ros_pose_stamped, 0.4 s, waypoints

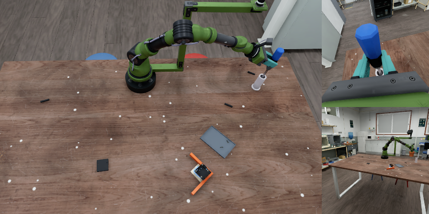R 60 647 213, 8 89 -46, 100 -9 0, 32. Camera 773 56 1013, -51 4 -86, 4 100 2
pose: {position: {x: 0.0596, y: 0.6473, z: 0.2132}, orientation: {x: -0.629, y: -0.577, z: -0.386, w: 0.351}}
gripper: {position: 0.0325}

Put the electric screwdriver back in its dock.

pose: {position: {x: 0.0590, y: 0.6470, z: 0.1619}, orientation: {x: -0.629, y: -0.576, z: -0.386, w: 0.352}}
gripper: {position: 0.0003}
